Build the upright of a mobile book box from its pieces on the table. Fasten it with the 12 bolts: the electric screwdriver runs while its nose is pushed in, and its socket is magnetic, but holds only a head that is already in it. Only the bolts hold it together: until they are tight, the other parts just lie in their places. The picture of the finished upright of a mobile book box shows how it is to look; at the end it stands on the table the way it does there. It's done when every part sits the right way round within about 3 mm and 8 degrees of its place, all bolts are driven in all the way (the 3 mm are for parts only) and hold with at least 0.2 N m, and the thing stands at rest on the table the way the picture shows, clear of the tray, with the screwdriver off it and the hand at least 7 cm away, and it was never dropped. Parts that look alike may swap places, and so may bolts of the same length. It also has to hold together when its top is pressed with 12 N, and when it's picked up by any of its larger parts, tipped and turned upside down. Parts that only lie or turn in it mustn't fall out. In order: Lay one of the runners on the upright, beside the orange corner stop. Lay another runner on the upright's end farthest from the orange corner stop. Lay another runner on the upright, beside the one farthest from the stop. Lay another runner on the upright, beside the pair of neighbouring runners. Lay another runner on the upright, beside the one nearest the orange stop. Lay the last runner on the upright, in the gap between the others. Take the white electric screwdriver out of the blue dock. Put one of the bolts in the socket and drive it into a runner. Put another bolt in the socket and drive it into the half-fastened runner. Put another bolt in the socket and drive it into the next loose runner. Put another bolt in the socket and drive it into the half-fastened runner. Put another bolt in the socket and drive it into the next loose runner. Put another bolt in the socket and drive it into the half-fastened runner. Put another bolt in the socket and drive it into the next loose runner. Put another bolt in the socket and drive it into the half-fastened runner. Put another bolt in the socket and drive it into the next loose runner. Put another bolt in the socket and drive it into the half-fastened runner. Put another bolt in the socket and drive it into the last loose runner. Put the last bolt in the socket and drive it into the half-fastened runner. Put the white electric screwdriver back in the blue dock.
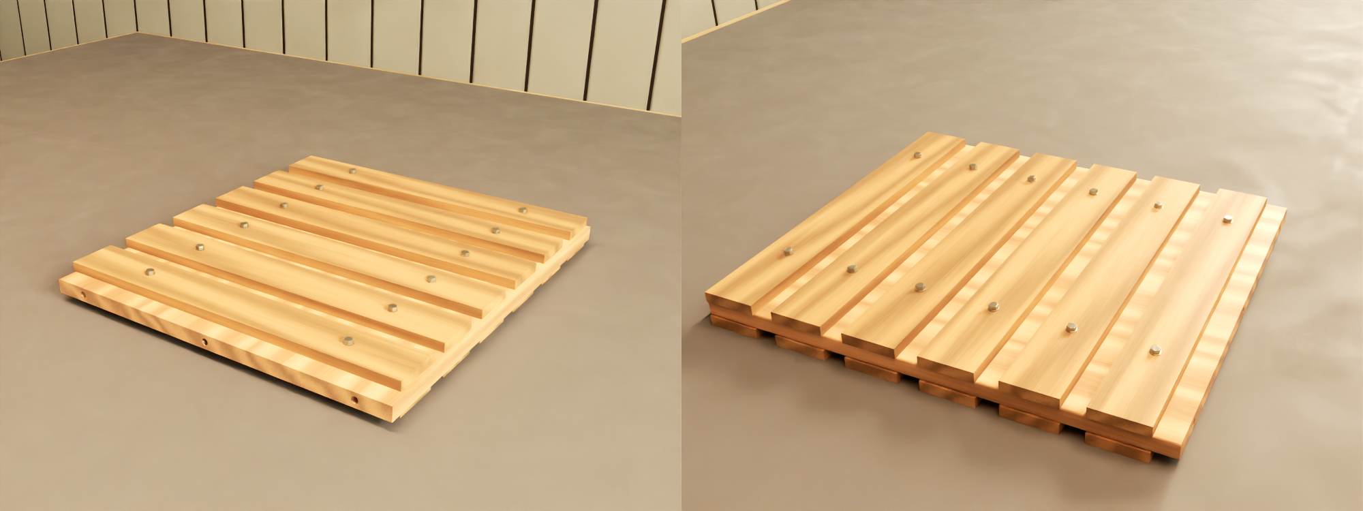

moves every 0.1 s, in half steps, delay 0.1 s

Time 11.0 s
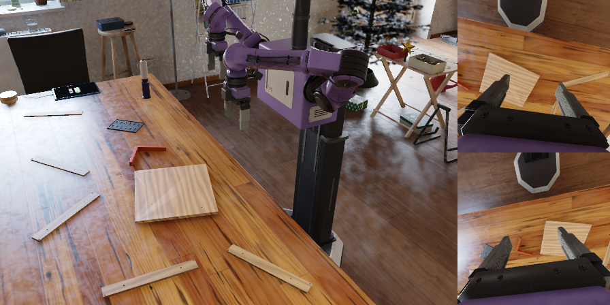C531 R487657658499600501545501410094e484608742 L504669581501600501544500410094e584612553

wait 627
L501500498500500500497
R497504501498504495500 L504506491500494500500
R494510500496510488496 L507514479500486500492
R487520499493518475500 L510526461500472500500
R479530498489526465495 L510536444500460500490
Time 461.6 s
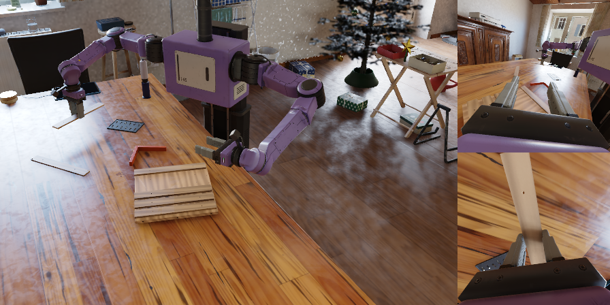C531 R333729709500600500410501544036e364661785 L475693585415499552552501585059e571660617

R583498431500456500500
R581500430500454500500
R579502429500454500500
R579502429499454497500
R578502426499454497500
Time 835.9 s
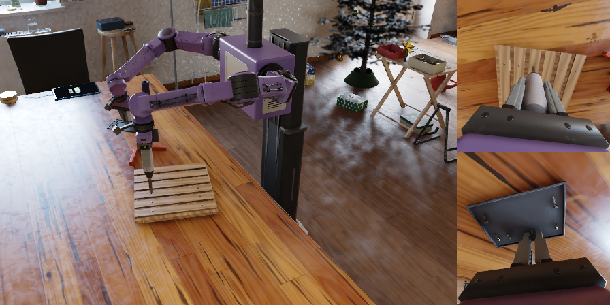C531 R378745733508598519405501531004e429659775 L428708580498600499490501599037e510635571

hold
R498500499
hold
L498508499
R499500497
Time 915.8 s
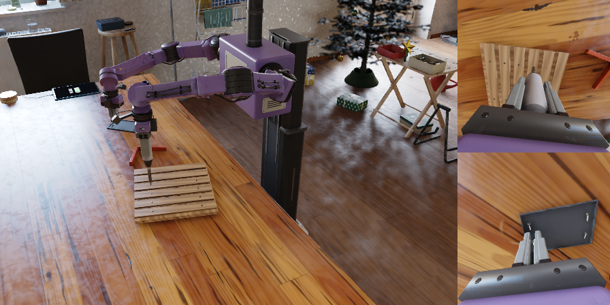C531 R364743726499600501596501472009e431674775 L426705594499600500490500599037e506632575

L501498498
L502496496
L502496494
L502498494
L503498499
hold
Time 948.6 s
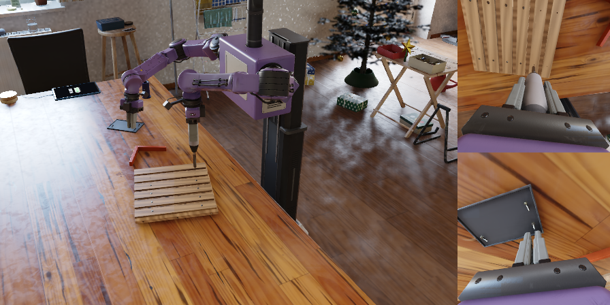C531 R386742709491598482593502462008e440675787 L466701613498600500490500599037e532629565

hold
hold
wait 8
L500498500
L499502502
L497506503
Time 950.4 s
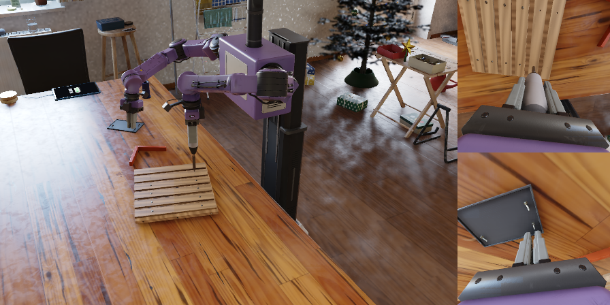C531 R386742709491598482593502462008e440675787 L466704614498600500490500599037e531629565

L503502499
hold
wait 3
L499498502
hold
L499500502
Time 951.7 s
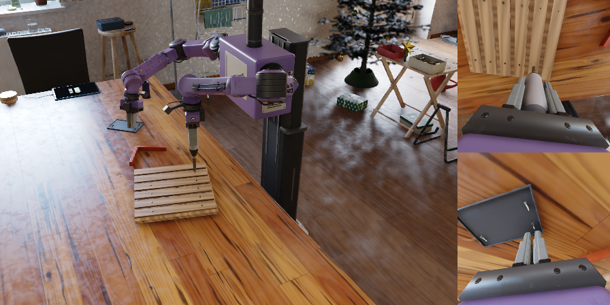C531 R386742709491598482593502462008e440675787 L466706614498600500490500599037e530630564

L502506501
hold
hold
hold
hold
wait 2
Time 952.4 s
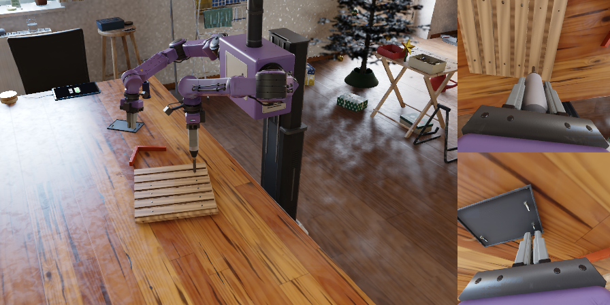C531 R386742709491598482593502462008e440675787 L466707614497600499490501599037e530630564

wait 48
R501504503500498500500 L500504500
R503508503500496500500 L500508500
R504514506500494500500 L500512500
R503514503 L500512500
R503512503 L500512500
R502510501
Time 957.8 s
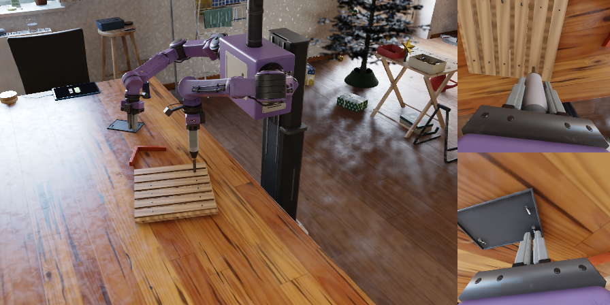C531 R387745710491598482594502465008e440675788 L466708614498600499489501599037e530630564

R500506500e503510499 L501510498
hold
hold
R498500499500500500503
R500502500500498500503 L500510500
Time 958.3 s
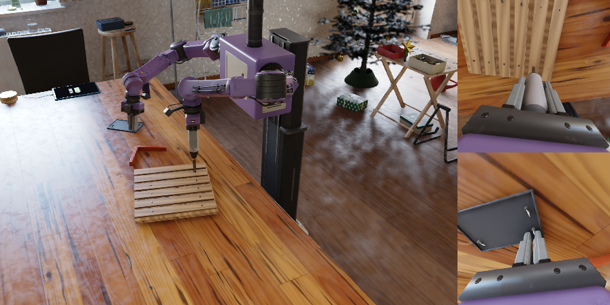C531 R387745710491598481594502465011e441677788 L466708613498600499489500599037e530631564

R500500500500500500496
hold
hold
hold
hold
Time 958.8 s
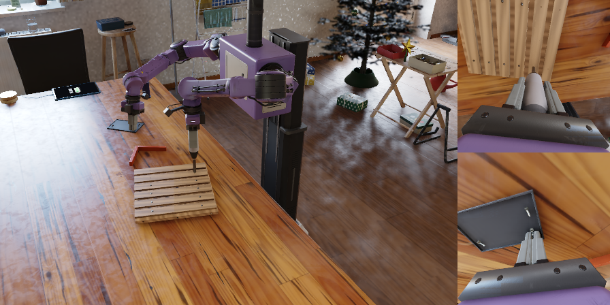C531 R387745710491598481594502465004e441677788 L466708614498600499489501599037e530631564

R500500500 L500510500
R501502503
R502502505
R502502505 L500510500
R500500504 L501510498
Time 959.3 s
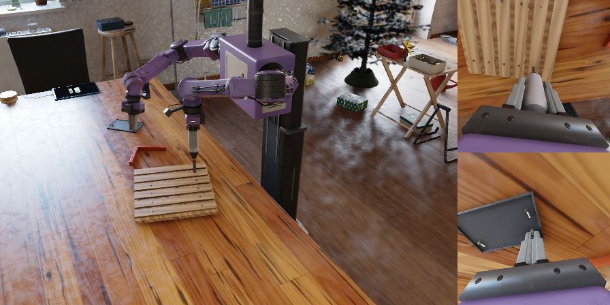C531 R388745711491598481594502465004e441676788 L466709614498600499489501599037e529631564

R500500504
R500500504509498495500
R501502503521498491500 L500510500
R499504497529500488500
R498504495531500489500
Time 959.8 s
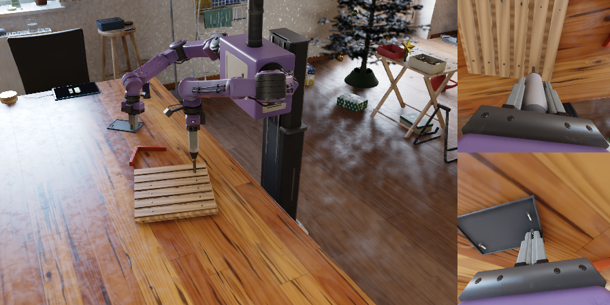C531 R388746712495599490594501466004e439677785 L466709614497600499489501599037e529631564

R499504497523500492500
R501504498
hold
R500502500502500501500
hold
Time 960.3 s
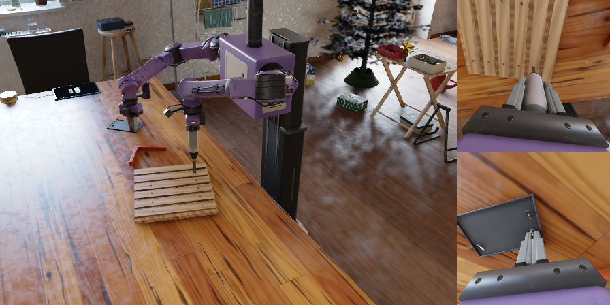C531 R388747712499600500594501466004e435677780 L466709614498600499489501599037e529631564

L499508497
hold
R501500498500500500495
hold
L499508497
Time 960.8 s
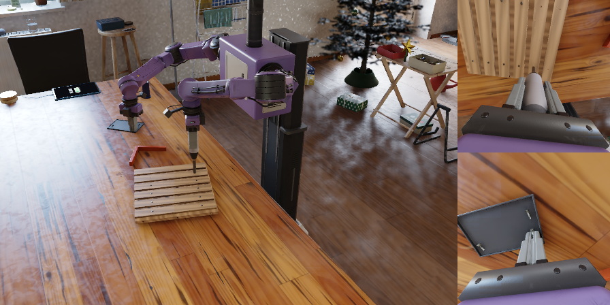C531 R388747712498600501594502466002e435677780 L466709613498600500489500599037e529631564

hold
L501508498
L500508500
R500498500
R500494500
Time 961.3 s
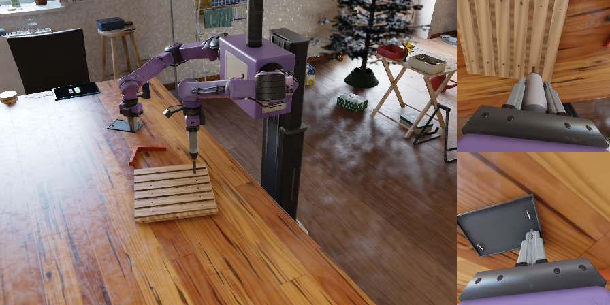C531 R388746712498600501594502466002e435677780 L466709613498600500488500599037e529631564

R500490500 L500508500
R499486497
R499486497
R499490497
hold
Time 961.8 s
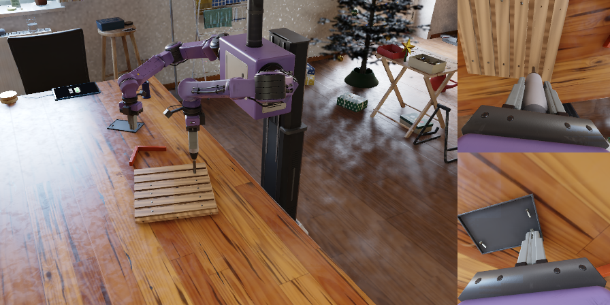C531 R388744711498600501594502466002e435676780 L466709613498600499489500599037e529631564

hold
hold
hold
hold
hold
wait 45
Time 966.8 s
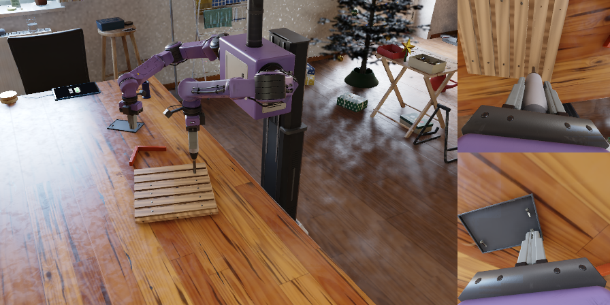C531 R388744711498600501594502466002e435676780 L466709613498600499489500599037e529631564

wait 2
R500498500
R499486497 L500496500
R500472496500496500500 L498480499
R505460483498482506500 L487456501503506499500
R512460470495466513500 L469438507507512499500
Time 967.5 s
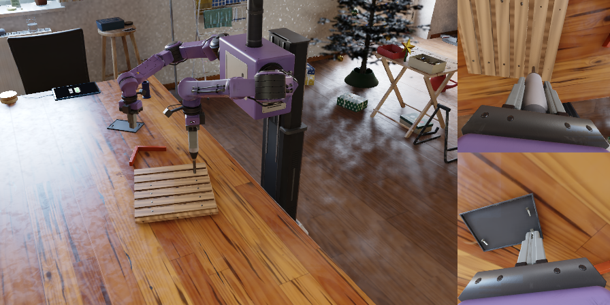C531 R388740710498600500595502469002e435675781 L465707613498600500490500600037e530630564

R520472458490450520500 L435436516512522498500
R523488449488438523500 L405452525517532496500
R525500441486432522500 L386470529519540495500
R522504438487430525500 L379476530521544496500
R522502436487430525500 L381478531520544498500
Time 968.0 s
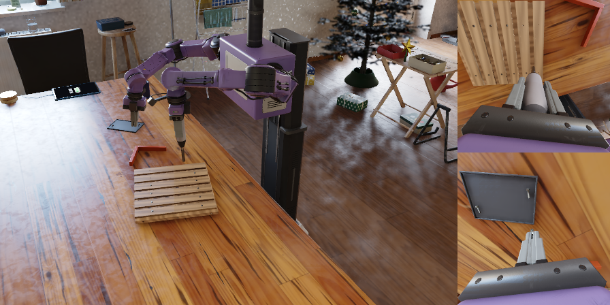C531 R393737699484598488598518512002e436674782 L446697618504599512514488598036e515628571

R524498436488430528500e506512502 L383476531520544498500
R527498435490430530500 L382476529520542498500
R525498435492432534500 L380476528520542498500
R525498435494432536500 L388480525520538498500
R526498437496434540500 L402482522518534499500
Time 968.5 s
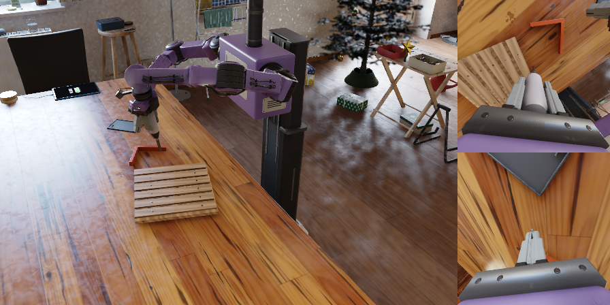C531 R398736686474592472576538553002e436677781 L422693624512596524540473587037e493632587

R529498441498436542500 L427484519513526499500
R531496441499438543500 L448488515509520499500
R530498439500438546500 L473492508
R529498436500440546500
R525498435503442549500e494522478
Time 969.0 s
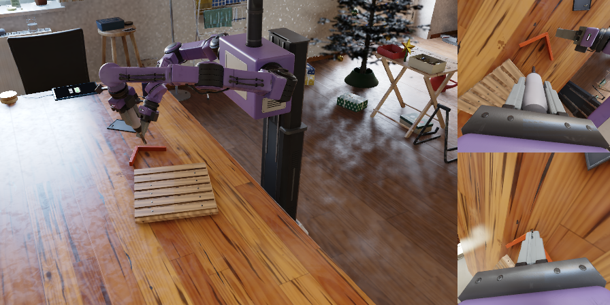C531 R404736673463582456527555579002e435679779 L409690627518594529554465577037e482637601

R525494435504444552500 L501498498
R527492435506446552500
R528492438507448555500
R529494441508450558500
R531496441510452558500
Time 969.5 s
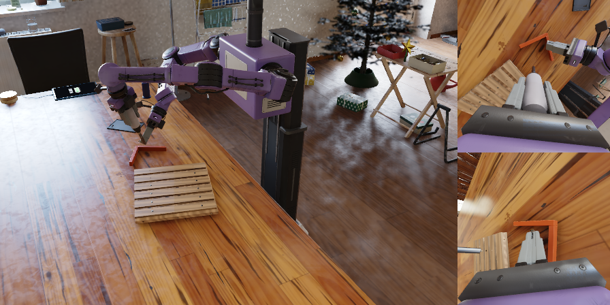C531 R410735657454566441466548581002e433683772 L409690627518594529554466577037e482637601

R529494441510456560500
R529492441511458561500
R528494442510460560500
R528494444511462557500
R523490451509468547500
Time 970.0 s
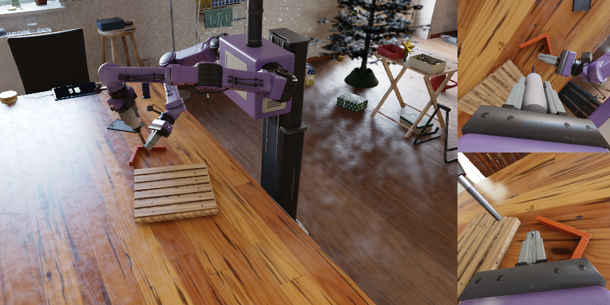C531 R416734646449551431429520568002e430686763 L409690627518594529554466577037e482637601

R518480458506474537500
R508472471503484523500e495498485
R501468483502492512500
R499476493
hold
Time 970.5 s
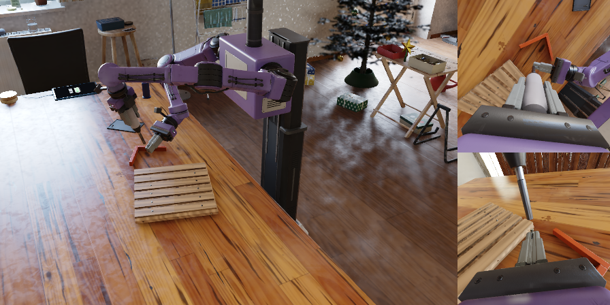C531 R418729638449543425417500556002e429686759 L409690627518594529554466577037e482637601

hold
hold
R500500500
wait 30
R500496500
R499492497
R497488497
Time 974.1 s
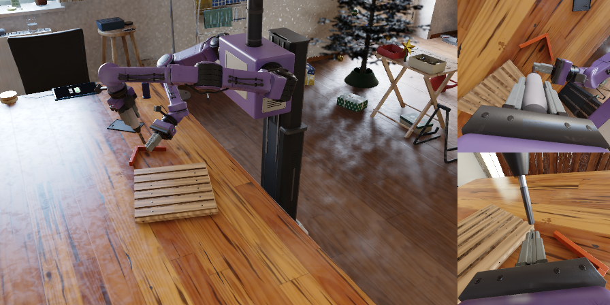C531 R418729638449543425417501556002e429685759 L409690627518594529554466577037e482637601

R495486496
R495484496
R495484496
R497484497
R497484497
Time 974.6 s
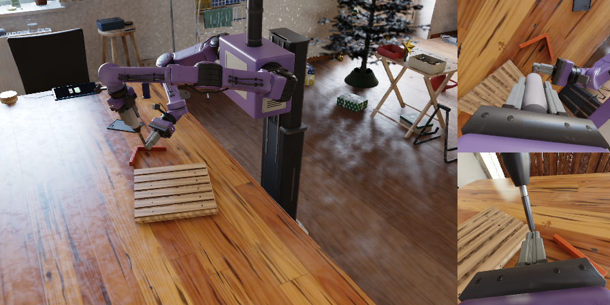C531 R417726637449543425417501556002e428684758 L409690627518594529554466577037e482637601

R496482494
R496480494
R496482494
R499484497
R499486497
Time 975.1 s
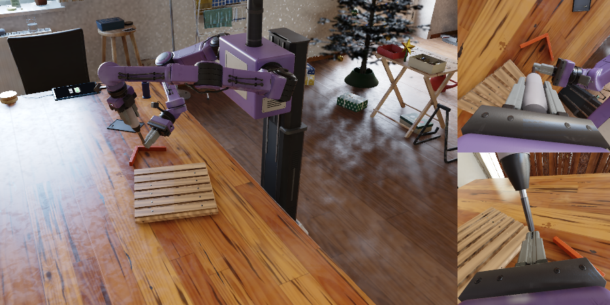C531 R416724636449544426417501556002e427682758 L408690627517594529554466577037e482636601

hold
hold
R495492496
hold
hold
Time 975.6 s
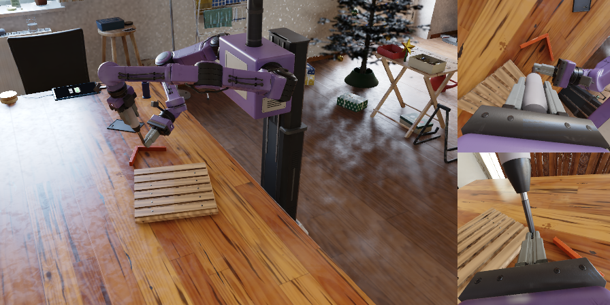C531 R416723636450544426417501556003e427682758 L408690627517594529554466577037e482637601

R498494499
R502500501
R502504501
R502504501 L503504503501502498500
R500502500
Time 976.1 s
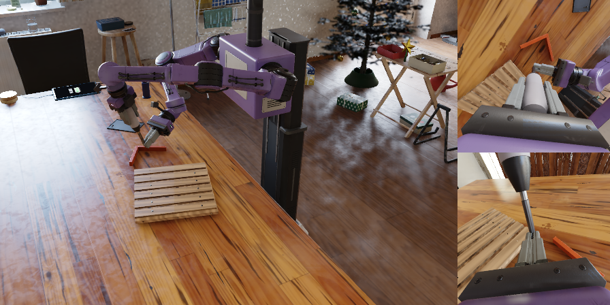C531 R416724637449543425417501556002e427683758 L408690627517594529554466577037e482637601

L503502503
hold
hold
R500498500
hold
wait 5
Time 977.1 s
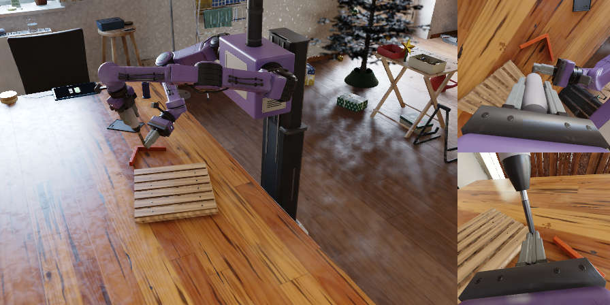C531 R416725637449543425417501556001e428683758 L408690627517594529554466577037e482637601

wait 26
R500500500499500502514
R500500500499500502508
hold
R500500500
L502498501
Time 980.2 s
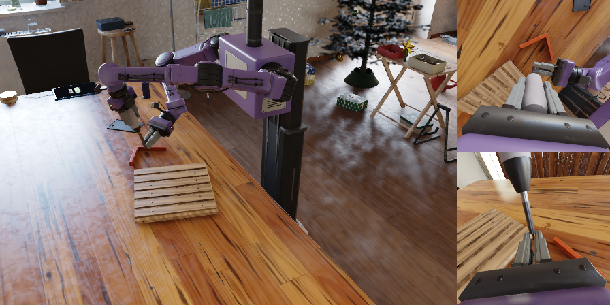C531 R416725637449542425417500556011e428683758 L409690627518594529554466577037e482637601

R502500501
R506500507 L501494498
R510496517499502497500 L501482492500496500500
R510492532498506490500 L505476478495486502500
R502492548494514478500 L518486462485470505500
R485496561492522462500 L532504448478454506500
R468502567488532450500 L547522439472442506500
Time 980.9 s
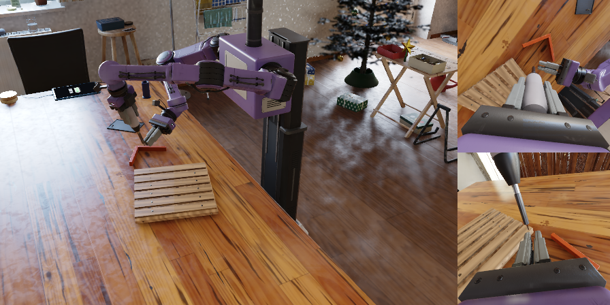C531 R417724643449545427421508560009e429681765 L410689623513596526546471584037e487633595

R454506568486536440500 L551528435469436507500
R447510569486540436500 L554530434469434507500
R445512570484542435500e521482554 L551528441471438507500
R444510572485544437500 L545530454476450505500
R443512574487544438500 L533532468483464504500
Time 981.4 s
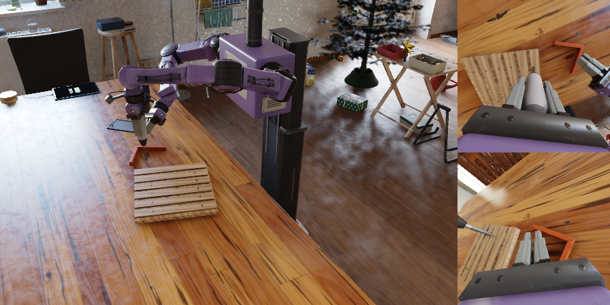C531 R407725658453560435453546576009e433677777 L421695609499600506503494600037e501628581

R441510573488546441500 L518536482491480501500
R442512571488550441500 L506532490496490500500
R447512571490552442500 L502520494
R448512572493554443500 L501506498
R447510571494554446500
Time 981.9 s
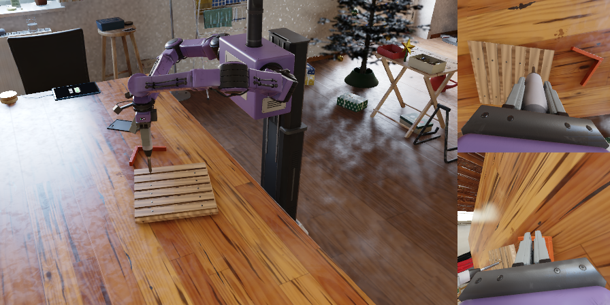C531 R393728675463575446514562577009e437672784 L424702606498600500490500599037e502629579

R445510570496556448500
R445512570497558449500
R445512570499560450500
R447512571500562452500e497502497
R448510572501564455500
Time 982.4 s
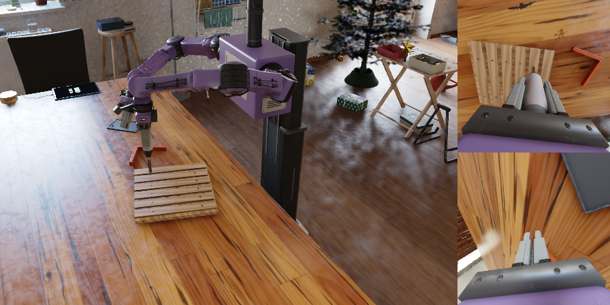C531 R382730689472586457562551560009e437670785 L424702606498600500490500599037e502629579

R450510572502564458500
R451506571504566458500
R451506571508566460500
R450506568509566463500
R451508566508564464500
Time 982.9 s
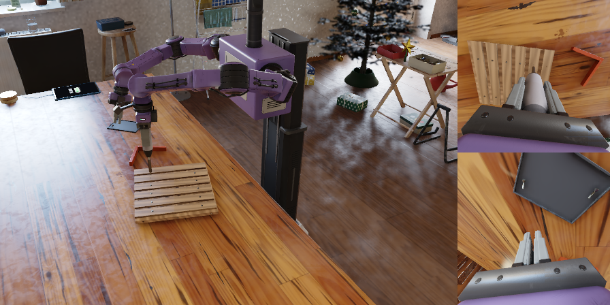C531 R369733706484595472597521516009e435670782 L424702606498600500490500599037e502630579

R456516560508558466500
R464530550507548473500
R475542535506534481500
R485546520504518491500
R494538508502508496500
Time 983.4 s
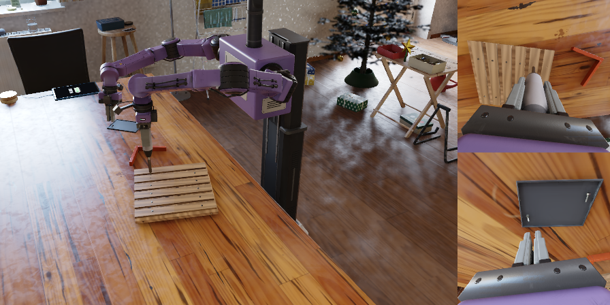C531 R362738716495598480599502484009e431672776 L424702606498600500490500599037e502630579

R499522502
hold
hold
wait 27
L500498500
L498502499
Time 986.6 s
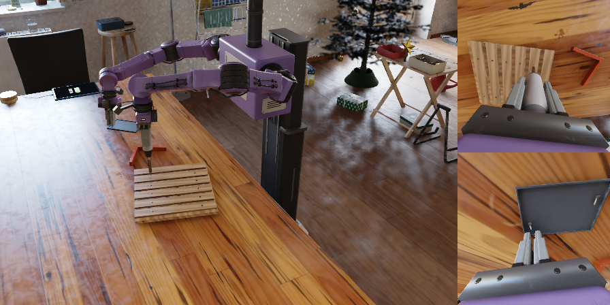C531 R361742716495598480598501482009e431673776 L424702606498600500490500599037e502630579

L497504501
L497506501
L498506499
L500506500
L503506499
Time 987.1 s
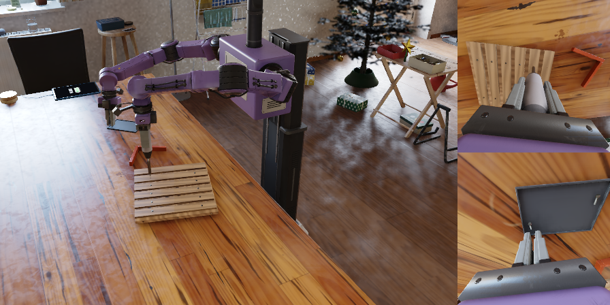C531 R361742716495598480598501482009e431673776 L424704606498600500490500599037e502631579

hold
hold
L502498501
L502500501
hold
hold
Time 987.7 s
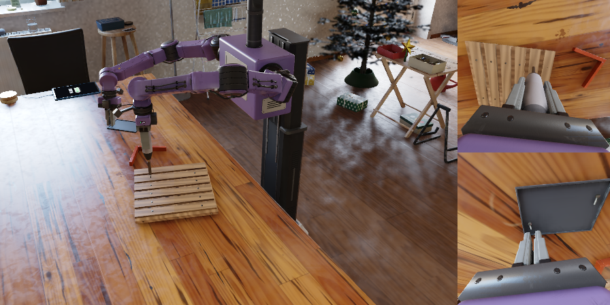C531 R361742716495598480598501482009e431673776 L424705606498600500490500599037e502631579

L500498500
hold
L499500502
L500502500
L502508501
R500500500 L502510501
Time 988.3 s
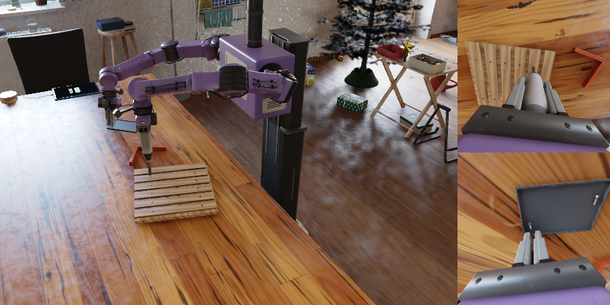C531 R361742716495598480598501482009e431673776 L424706606498600500490500599037e501631579

L502510501
L502508501
hold
L502504501
hold
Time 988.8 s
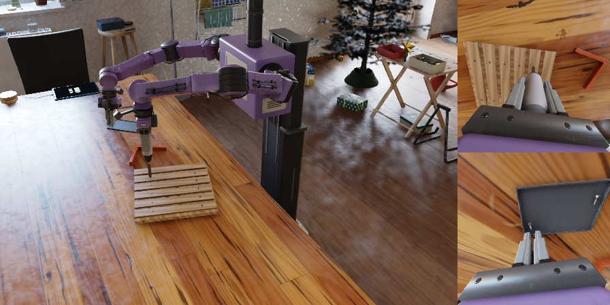C531 R361742716495598480598501482009e431673776 L424707606497600500490500599037e501632579

L500498500500500500500
hold
hold
L500498500501500498500
hold
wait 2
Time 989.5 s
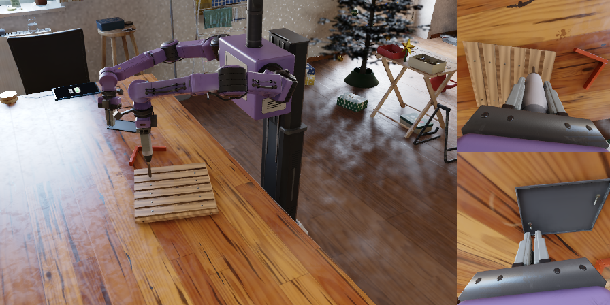C531 R361742716495598480598501482009e431673776 L424707606498600500490500599037e501632579

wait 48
R501504503 L502502501
R501508507 L502506501
R502512510 L502510501
R501514509 L500512500
R500514504 L500512500
R499512502
